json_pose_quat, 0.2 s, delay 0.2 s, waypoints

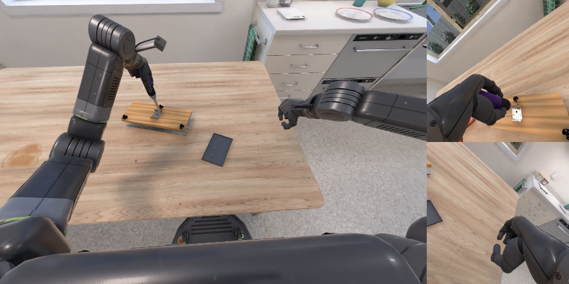R 441 -286 142, 0 0 -100, 100 0 0, 2, tips 18 34 107, 18 60 108, 7 43 74, -10 40 66, -21 39 60. L 605 213 207, -3 1 -100, -98 -20 3, 22, tips 15 -26 124, 23 -62 125, 6 -64 124, -10 -43 56, -22 -42 51. Base. Head -3 53. Camera 105 -6 561, 53 -3 -84, -6 -100 0
{"right": {"position": [0.441, -0.286, 0.142], "rotation": [0.003, -0.706, -0.708, 0.000], "gripper": 0.002, "thumb": [0.018, 0.034, 0.107], "index": [0.018, 0.060, 0.108], "middle": [0.007, 0.043, 0.074], "ring": [-0.010, 0.040, 0.066], "little": [-0.021, 0.039, 0.060]}, "left": {"position": [0.605, 0.213, 0.207], "rotation": [0.005, 0.774, -0.632, -0.015], "gripper": 0.022, "thumb": [0.015, -0.026, 0.124], "index": [0.023, -0.062, 0.125], "middle": [0.006, -0.064, 0.124], "ring": [-0.010, -0.043, 0.056], "little": [-0.022, -0.042, 0.051]}, "base": [0.000, 0.000, 0.000], "head": [-0.059, 0.922]}

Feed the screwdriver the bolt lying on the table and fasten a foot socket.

{"right": {"position": [0.441, -0.286, 0.143], "gripper": 0.003, "thumb": [0.018, 0.035, 0.107], "index": [0.018, 0.061, 0.108], "middle": [0.007, 0.043, 0.073]}, "left": {"position": [0.604, 0.213, 0.193], "rotation": [-0.001, 0.774, -0.633, -0.014], "gripper": 0.008, "thumb": [0.018, -0.057, 0.112], "index": [0.021, -0.048, 0.120], "middle": [0.006, -0.048, 0.116], "ring": [-0.010, -0.042, 0.056], "little": [-0.021, -0.041, 0.051]}}
